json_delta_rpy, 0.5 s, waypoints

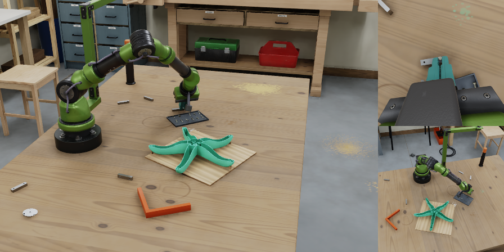R 299 367 26, -30 52 -80, 86 50 0, 6. Camera 788 -1380 809, -23 87 -44, 97 25 -1

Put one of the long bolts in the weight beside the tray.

{"arm": {"position": {"x": 0.1, "y": 0.0, "z": -2.7}, "grip": 0.00}}
